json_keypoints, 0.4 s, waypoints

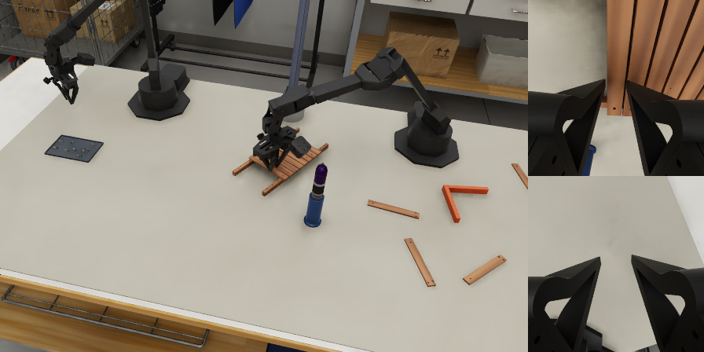R 170 -746 41, 0 0 -100, -59 -80 0, 36. L 326 4 35, 2 4 -100, -86 50 0, 25. Camera 1261 138 887, -72 -12 -69, -21 98 4
{"right": {"points": [170.1, -746.0, 160.9, 186.5, -723.8, 40.9, 153.6, -768.4, 41.0]}, "left": {"points": [323.3, -0.4, 154.7, 306.8, 15.3, 34.8, 345.4, -7.2, 34.9]}}

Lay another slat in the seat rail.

{"right": {"points": [170.1, -745.8, 161.1, 186.6, -723.8, 41.1, 153.7, -768.4, 41.2]}, "left": {"points": [323.0, 0.9, 161.5, 301.3, 19.7, 41.7, 349.8, -8.0, 41.5]}}
